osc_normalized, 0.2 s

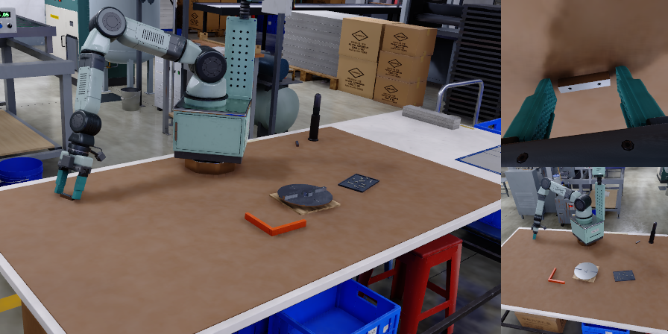R 404 -390 18, 36 -16 -92, 41 91 0, 64. Camera 1976 261 739, -94 -5 -35, -8 99 7

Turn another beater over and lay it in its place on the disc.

[0.002, 0.007, -0.008, 0.036, 0.081, 0.001, -0.37]
